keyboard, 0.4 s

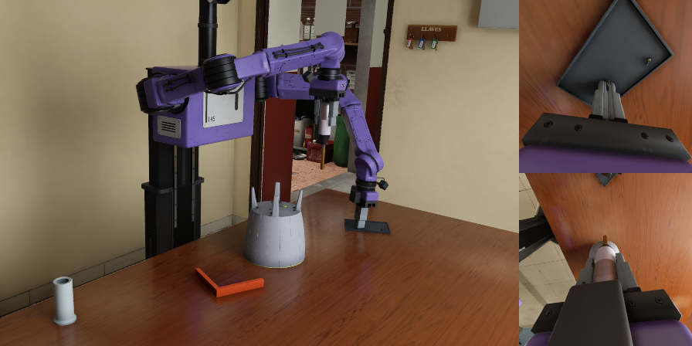R 204 241 1536, 0 100 0, 80 0 -60, 35. L 360 602 1656, -7 100 -3, 40 0 -92, 2. Base. Camera 619, 1 26 97, 100 -4 0

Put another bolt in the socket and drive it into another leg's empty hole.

R> x11 L> a1 r6 z3
